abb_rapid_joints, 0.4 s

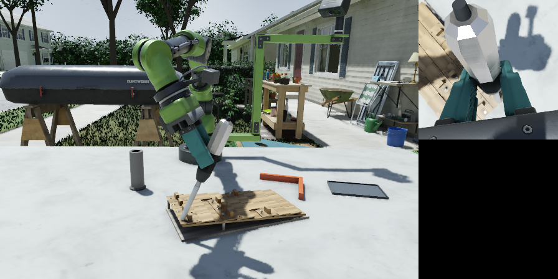R joints 1 49 -19 53 14 99 53, 576 16 181, 12 48 -87, 97 -24 0, 30. Camera 1157 4 359, -97 2 -24, 2 100 1
MoveAbsJ [0.6,48.9,-18.8,53.4,14.3,98.7,53.1], vmax, fine, tool0;
g_MoveTo 29.7;

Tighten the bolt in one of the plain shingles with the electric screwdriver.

MoveAbsJ [3.0,43.1,-15.3,61.5,20.6,98.0,49.2], vmax, fine, tool0;
g_MoveTo 1.1;
